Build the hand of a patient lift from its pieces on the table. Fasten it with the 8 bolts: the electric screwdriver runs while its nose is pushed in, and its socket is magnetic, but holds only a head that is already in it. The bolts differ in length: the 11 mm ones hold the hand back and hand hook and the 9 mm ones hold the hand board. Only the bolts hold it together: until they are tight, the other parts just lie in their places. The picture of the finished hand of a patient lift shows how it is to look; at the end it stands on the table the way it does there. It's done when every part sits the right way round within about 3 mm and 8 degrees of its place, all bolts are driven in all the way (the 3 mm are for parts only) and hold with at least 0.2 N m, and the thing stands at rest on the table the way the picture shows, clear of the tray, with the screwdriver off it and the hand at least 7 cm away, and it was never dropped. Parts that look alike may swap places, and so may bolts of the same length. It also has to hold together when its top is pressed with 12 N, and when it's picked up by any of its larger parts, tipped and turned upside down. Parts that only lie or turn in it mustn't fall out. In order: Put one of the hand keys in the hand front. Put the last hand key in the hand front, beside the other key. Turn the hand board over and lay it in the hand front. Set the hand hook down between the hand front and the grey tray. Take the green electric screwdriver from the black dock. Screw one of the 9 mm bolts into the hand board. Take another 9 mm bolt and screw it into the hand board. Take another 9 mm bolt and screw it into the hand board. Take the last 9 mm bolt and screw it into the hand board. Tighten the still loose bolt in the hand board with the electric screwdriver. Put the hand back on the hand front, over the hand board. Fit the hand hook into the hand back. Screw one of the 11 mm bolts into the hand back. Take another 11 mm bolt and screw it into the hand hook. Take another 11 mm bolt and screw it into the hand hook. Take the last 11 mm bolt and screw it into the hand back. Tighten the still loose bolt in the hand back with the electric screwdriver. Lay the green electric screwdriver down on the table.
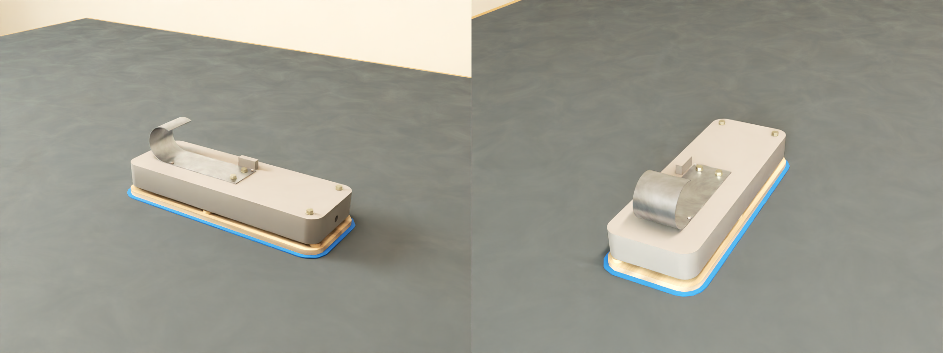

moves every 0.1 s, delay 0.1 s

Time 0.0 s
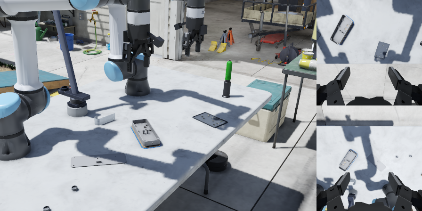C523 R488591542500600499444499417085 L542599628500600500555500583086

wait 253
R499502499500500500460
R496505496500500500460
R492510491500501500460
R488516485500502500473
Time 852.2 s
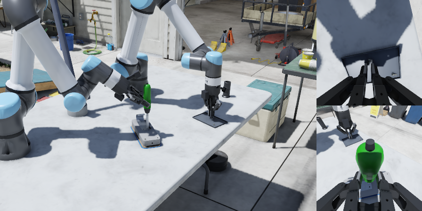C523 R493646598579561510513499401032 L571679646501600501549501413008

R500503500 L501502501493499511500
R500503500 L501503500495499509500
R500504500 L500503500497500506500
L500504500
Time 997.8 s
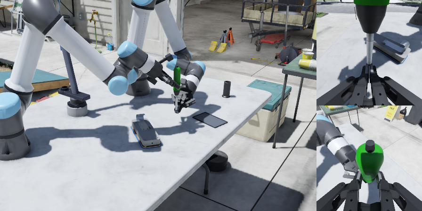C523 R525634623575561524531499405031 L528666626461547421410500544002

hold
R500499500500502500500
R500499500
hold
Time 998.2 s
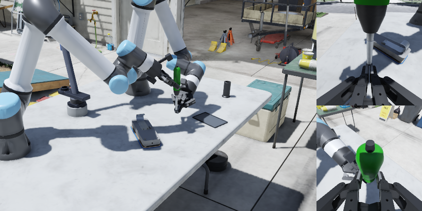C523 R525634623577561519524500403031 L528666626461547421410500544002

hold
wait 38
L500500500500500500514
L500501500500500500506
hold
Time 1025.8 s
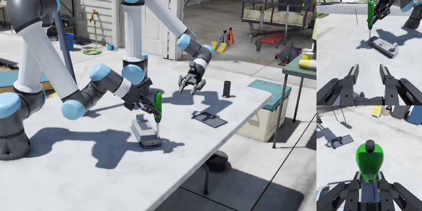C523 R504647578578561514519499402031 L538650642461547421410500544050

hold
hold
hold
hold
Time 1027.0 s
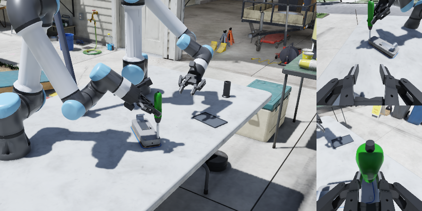C523 R504647578578562514519499402031 L538650642461547421410500544050

hold
hold
hold
hold
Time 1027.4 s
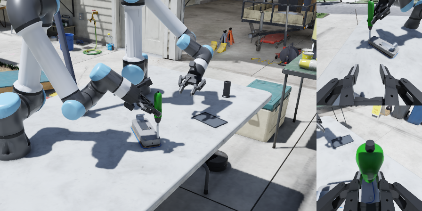C523 R504647578578562514519499402031 L538650642461547421410500544050

hold
hold
hold
hold
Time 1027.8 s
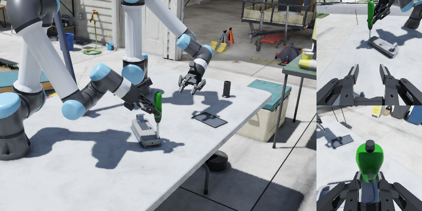C523 R504647578578562514519499402031 L538650642461547421410500544050

hold
hold
hold
hold
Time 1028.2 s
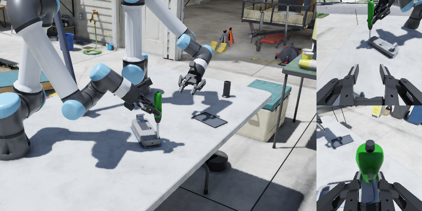C523 R504647578578562514519499402031 L538650642461547421410500544050

hold
hold
hold
hold
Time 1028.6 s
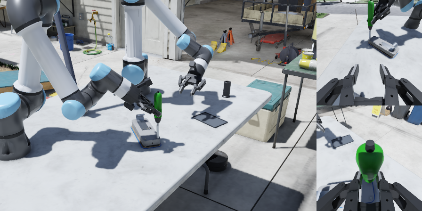C523 R504647578578562514519499402031 L538650642461547421410500544050

hold
hold
hold
hold
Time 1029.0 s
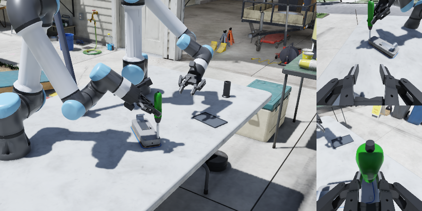C523 R504647578578562514519499402031 L538650642461547421410500544050

hold
hold
hold
hold
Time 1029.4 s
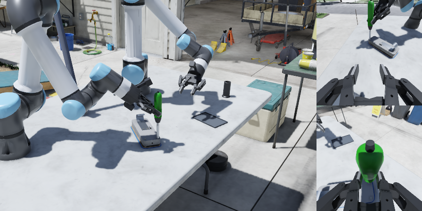C523 R504647578578562514519499402031 L538650642461547421410500544050

hold
hold
hold
R500499500
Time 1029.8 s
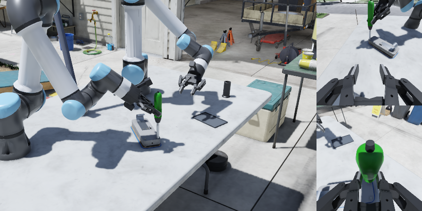C523 R504647578578562514519499402031 L538650642461547421410500544050

hold
R500498500
R500497499
R500495499
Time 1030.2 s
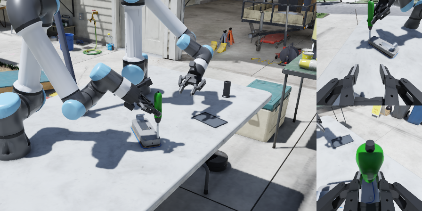C523 R505647578577562514519499402031 L538650642461547421410500544050

R500493499
R500494500
R500496501
R499497500
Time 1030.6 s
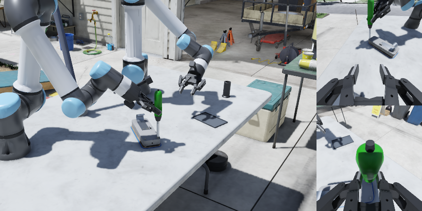C523 R505645578577562514519498402031 L538650642461547421410500544050

R499497500
R500498500
hold
hold
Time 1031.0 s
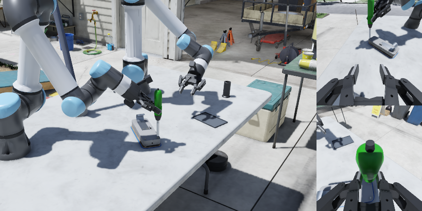C523 R505644578577562514519499402031 L538650642461547421410500544050

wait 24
R498497500
R496495499
R490495497500501500500
R485495495500502501500
R480497494500503501500
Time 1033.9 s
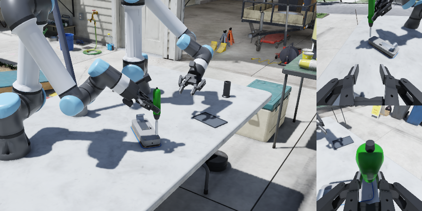C523 R502643577578562513518499402031 L538650642461547421410500544050

R478500494500503500500
R481502495500502500500
R487503496
R492504497500501500500
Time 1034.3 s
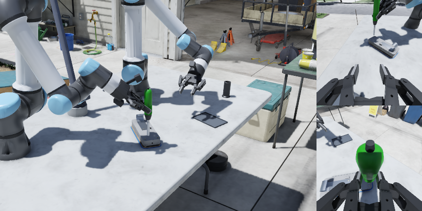C523 R494643575578562511514499401031 L538650642461547421410500544050

R497503498
hold
R500500500
hold
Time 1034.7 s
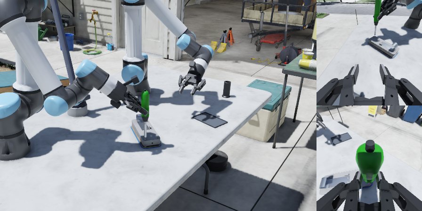C523 R492644574578562510513499401031 L538650642461547421410500544050

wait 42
R500500500
R500501500
R499502500
R499502500
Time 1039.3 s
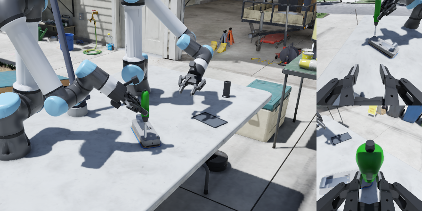C523 R492645574578562510514499401031 L538650642461547421410500544050

R499502500
R500503500
R500503500
hold
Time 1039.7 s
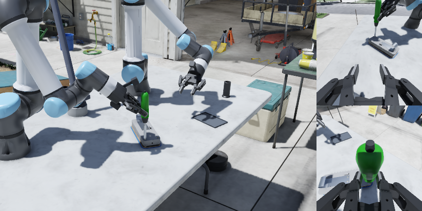C523 R491646574578562510514499401031 L538650642461547421410500544050

R500501500
hold
R500502500
hold
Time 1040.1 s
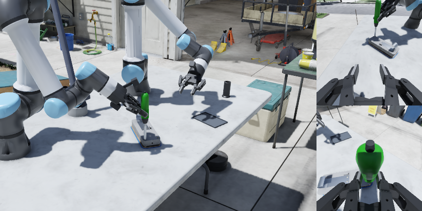C523 R491646574578562510514499401031 L538650642461547421410500544050

R500503500
hold
R500503500
R500503500
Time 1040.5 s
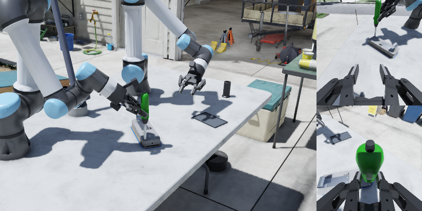C523 R491647574578562510514499401031 L538650642461547421410500544050

R500502500
R500503500
R500504500
hold
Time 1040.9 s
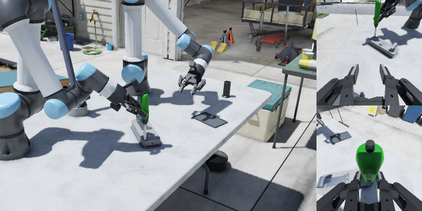C523 R491647574578562510514499401031 L538650642461547421410500544050

R500503500
hold
hold
R500503500
